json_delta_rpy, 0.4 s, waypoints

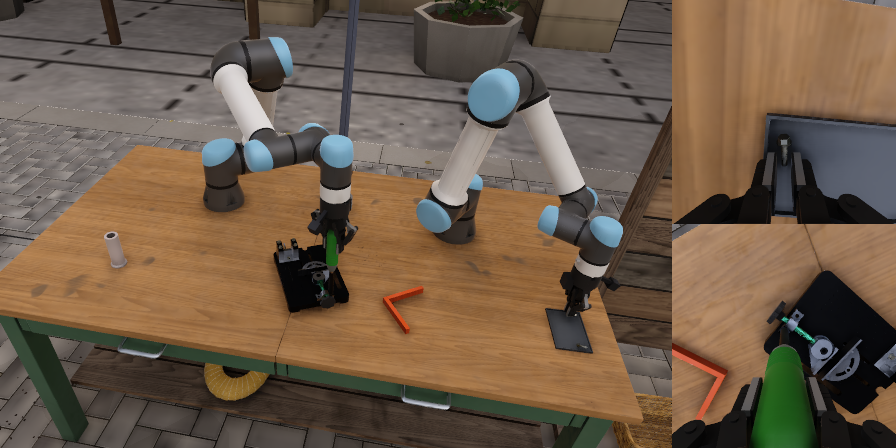R 493 65 226, 0 0 -100, -42 -91 0, 33. L 400 742 35, 0 0 -100, 99 13 0, 11. Camera 1505 226 1048, -79 -12 -60, -18 98 3

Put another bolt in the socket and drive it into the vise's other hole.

{"right": {"position": {"x": -0.9, "y": -0.6, "z": -5.0}, "rotation": {"roll": 0.1, "pitch": -0.1, "yaw": 0.0}, "grip": 0.28}, "left": {"position": {"x": 2.4, "y": 1.4, "z": -2.6}, "rotation": {"roll": 0.1, "pitch": 0.0, "yaw": 0.0}}}
